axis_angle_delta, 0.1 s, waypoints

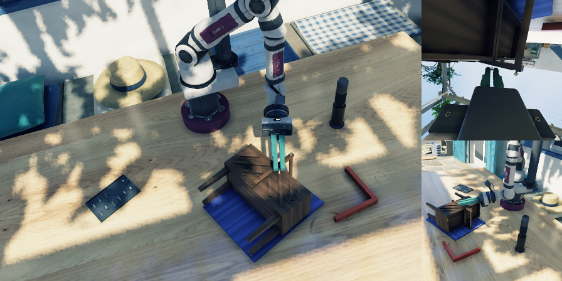R 400 124 146, 93 -30 -22, 30 95 -2, 6. Camera 971 -83 947, -67 5 -74, 24 96 -14

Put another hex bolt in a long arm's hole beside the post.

position: -0.1 0.2 -0.6; gripper: 0.0
